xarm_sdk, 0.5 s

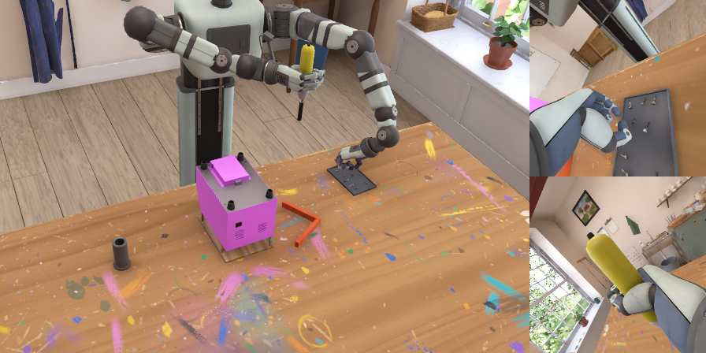R 560 107 467, 10 99 3, 100 -10 1, 0, tips 12 39 101, 18 39 103, 3 36 102, -9 33 97. L 469 301 33, -3 -4 -100, 61 79 -6, 4, tips 15 -27 90, 15 -51 91, 5 -36 62, -9 -34 55. Base. Camera 1753 -579 1218, -71 32 -63, 37 93 7
right.set_servo_cartesian([560.3, 107.5, 467.1, 17.6, -88.4, -113.3])
right.set_gripper_position(0)
right.move_thumb(11.9, 39.5, 100.9)
right.move_index(17.7, 39.4, 103.4)
right.move_middle(3.1, 35.9, 102.1)
right.move_ring(-8.7, 33.3, 97.5)
left.set_servo_cartesian([469.1, 301.2, 32.8, -176.8, 0.0, 142.1])
left.set_gripper_position(38)
left.move_thumb(14.8, -27.4, 90.2)
left.move_index(15.3, -51.3, 91.5)
left.move_middle(5.5, -36.0, 62.0)
left.move_ring(-8.7, -34.0, 55.2)
base.move(0.0, 0.0, 0.0)

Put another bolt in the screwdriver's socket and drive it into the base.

right.set_servo_cartesian([550.7, 152.1, 480.7, 28.4, -88.3, -119.5])
right.set_gripper_position(4)
right.move_thumb(21.3, 60.4, 89.9)
right.move_index(14.8, 13.7, 85.3)
right.move_middle(4.6, 31.6, 99.6)
right.move_ring(-9.7, 37.9, 99.5)
left.set_servo_cartesian([468.5, 300.9, 32.8, -176.9, 0.0, 142.2])
left.set_gripper_position(34)
left.move_thumb(14.8, -27.3, 90.3)
left.move_index(15.3, -51.4, 91.6)
left.move_middle(4.7, -36.2, 62.1)
left.move_ring(-8.7, -34.0, 55.3)
base.move(0.0, 0.1, 0.0)
